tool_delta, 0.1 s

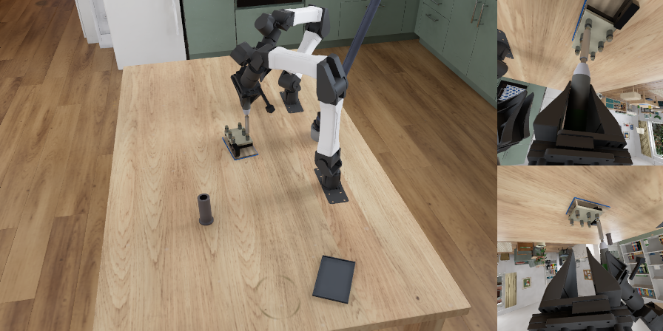R 10 863 1721, -44 67 -60, 81 1 -58, 22. L -39 867 1533, -30 79 53, -87 0 -50, 32. Camera 1064, -2 60 80, 100 4 0

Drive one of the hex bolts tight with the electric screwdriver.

R500500500500500500500 L500500502500500500495
